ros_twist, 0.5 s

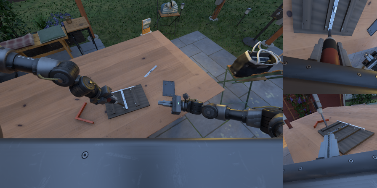R 406 -117 134, 17 98 -8, 98 -17 0, 2. L 404 169 173, 14 -39 -91, 31 -86 41, 32. Base. Head 0 60. Camera 117 -1 747, 50 0 -87, 0 -100 0

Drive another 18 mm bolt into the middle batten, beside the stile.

right_twist: {linear: {x: 0.030, y: 0.187, z: -0.066}, angular: {x: -0.01, y: 0.00, z: 0.01}}
right_gripper: {position: 0.000}
left_twist: {linear: {x: 0.023, y: -0.161, z: 0.098}, angular: {x: 0.40, y: 0.14, z: 0.00}}
left_gripper: {position: 0.010}
cmd_vel: {linear: {x: 0.000, y: 0.000}, angular: {z: 0.000}}
head: {pan: 0.00, tilt: 0.00}
